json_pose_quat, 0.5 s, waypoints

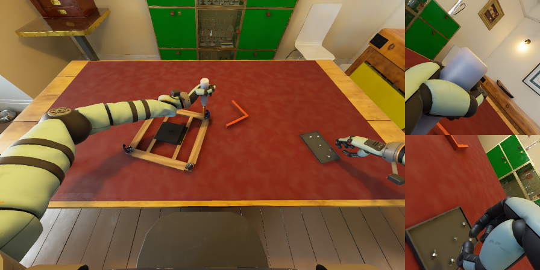R 408 -539 67, 22 -3 -97, 83 53 17, 2, tips 15 29 91, 15 50 91, 5 36 62. L 597 -59 186, -24 -97 3, -97 24 -6, 0, tips 30 -54 85, 16 -29 62, 5 -27 61. Base. Head 0 46. Camera 169 -2 539, 55 0 -84, 0 -100 0
{"right": {"position": [0.408, -0.539, 0.067], "rotation": [0.104, 0.483, 0.868, 0.043], "gripper": 0.002, "thumb": [0.015, 0.029, 0.091], "index": [0.015, 0.050, 0.091], "middle": [0.005, 0.036, 0.062]}, "left": {"position": [0.597, -0.059, 0.186], "rotation": [0.552, 0.413, -0.561, 0.459], "gripper": 0.000, "thumb": [0.030, -0.054, 0.085], "index": [0.016, -0.029, 0.062], "middle": [0.005, -0.027, 0.061]}, "base": [0.000, 0.000, 0.000], "head": [-0.002, 0.802]}

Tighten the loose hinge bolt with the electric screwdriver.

{"right": {"position": [0.408, -0.538, 0.057], "rotation": [0.064, 0.692, 0.719, 0.024], "gripper": 0.001}, "left": {"position": [0.597, -0.062, 0.179], "rotation": [0.548, 0.414, -0.565, 0.458], "thumb": [0.028, -0.064, 0.080], "index": [0.018, -0.036, 0.041], "middle": [0.005, -0.037, 0.047]}, "head": [-0.004, 0.802]}
